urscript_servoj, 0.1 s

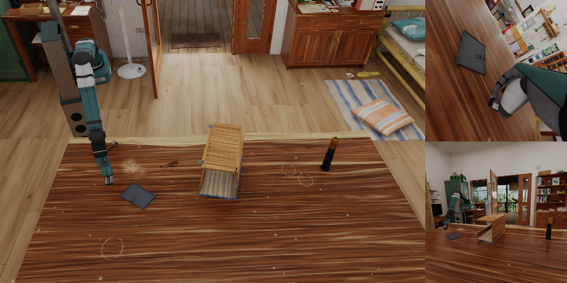R joints 95 67 74 -5 -14, 10 -713 42, -16 -13 -98, 12 -99 11, 0, tips 17 38 106, 19 51 108, 6 44 72. Torso joints 666. Base. Camera 116 -1828 1282, 26 68 -69, 94 -35 1
servoj([1.6507, 1.1662, 1.2958, -0.0912, -0.2478])
rq_move(255)
set_thumb([0.017, 0.038, 0.106])
set_index([0.019, 0.051, 0.108])
set_middle([0.006, 0.044, 0.072])
set_torso([0.666])
set_base([0.000, 0.000, 0.0000])

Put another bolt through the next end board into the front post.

servoj([1.7197, 1.1024, 1.3979, -0.1257, -0.2496])
set_thumb([0.017, 0.039, 0.106])
set_index([0.019, 0.051, 0.107])
set_base([0.000, 0.000, -0.0003])
